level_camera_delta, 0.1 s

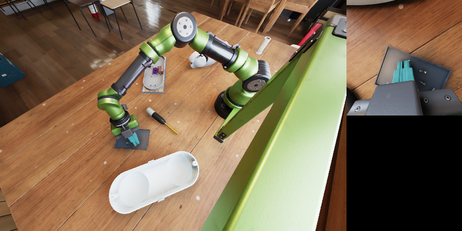R -168 508 143, 18 92 -34, -89 1 -46, 2. Camera 527, 0 88 47, 100 0 0

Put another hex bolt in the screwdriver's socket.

R501490500500500500498
